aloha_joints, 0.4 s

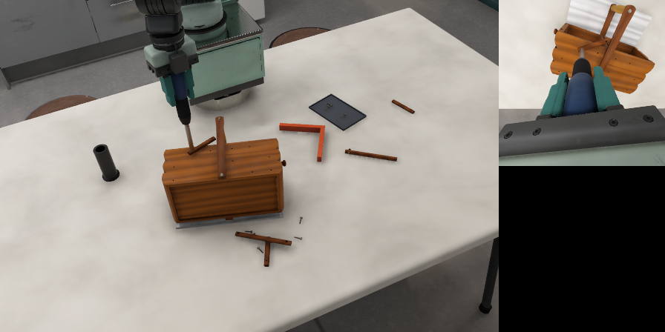R joints 15 17 -10 114 5 47 -37, 392 -196 315, 6 -1 -100, -17 99 -2, 34. Camera 1240 -337 920, -67 22 -70, 39 92 -8
[0.253, 0.297, -0.178, 1.982, 0.081, 0.813, -0.646, 0.36]

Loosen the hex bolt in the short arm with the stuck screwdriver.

[0.213, 0.297, -0.191, 2.026, 0.031, 0.743, -0.586, 0.00]
